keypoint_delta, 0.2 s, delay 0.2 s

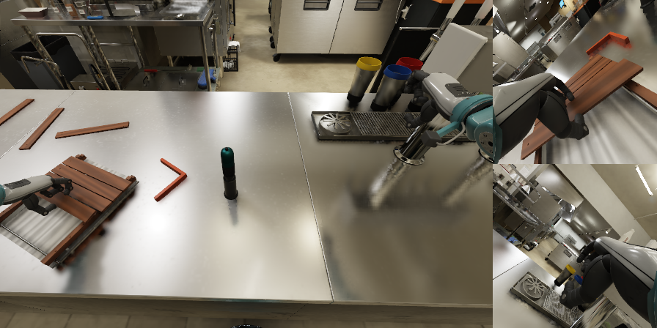R 379 276 439, 0 77 64, 0 -64 77, 30, tips 16 16 107, 16 78 108, 6 44 74. L -553 541 338, 9 99 13, -40 15 -90, 20, tips 17 -22 107, 17 -69 108, 6 -45 63. Base. Head 0 48. Camera 592, 0 74 67, 100 0 0

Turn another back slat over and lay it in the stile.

R500500500t500500500i500500500m500500499 L500509500507497511495502485t500490496i502511496m500500500 B500500500
